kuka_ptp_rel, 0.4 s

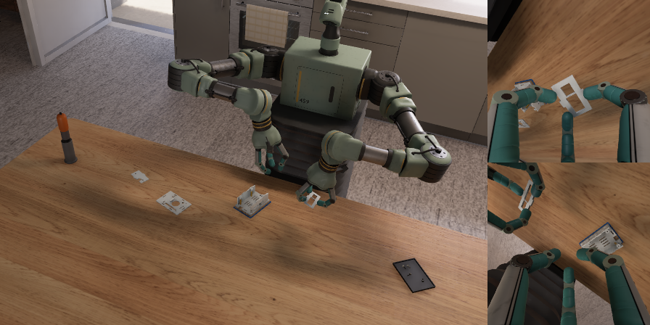R joints 100 34 -92 122 -105 84 -27, 402 -47 169, 0 31 -95, 1 -95 -31, 30, tips 0 -23 147, 20 11 147, -20 12 147. L joints 81 37 -78 116 -123 103 129, 439 96 113, 0 -24 -97, 10 97 -24, 42, tips 0 32 134, 23 -15 132, -22 -15 132. Torso joints 283. Base. Camera 1614 310 1158, -74 -28 -61, -39 92 4

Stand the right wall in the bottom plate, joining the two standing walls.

R: PTP_REL {A1 -3.52, A2 -3.03, A3 3.10, A4 -0.89, A5 -1.05, A6 -5.65, A7 4.55}
R: GRIP(29.9)
L: PTP_REL {A1 -20.19, A2 7.66, A3 15.50, A4 4.48, A5 12.83, A6 -22.70, A7 0.82}
L: GRIP(25.6)
L: SET_thumb({thumb_x 0.0, thumb_y 0.6, thumb_z 1.4})
L: SET_index({index_x -3.2, index_y -1.5, index_z -1.6})
L: SET_middle({middle_x 3.6, middle_y -1.5, middle_z -1.1})
SET_torso({t1 4.2})
